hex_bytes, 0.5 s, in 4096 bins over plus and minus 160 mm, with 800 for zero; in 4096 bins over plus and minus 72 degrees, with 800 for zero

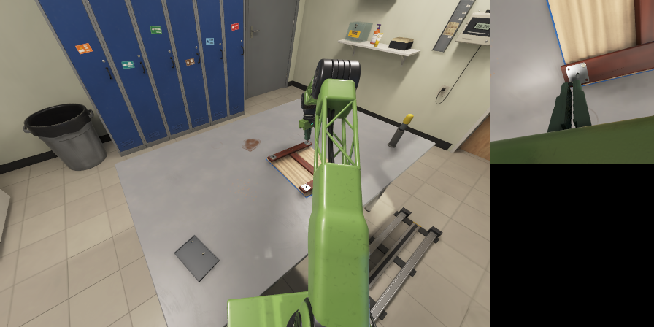R 384 708 1001, 10 98 -18, -86 0 -51, 6. Base. Head -5 42. Camera 748, 0 67 74, 100 0 0

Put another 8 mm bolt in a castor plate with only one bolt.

7E2803860800800800FFF800800800800800
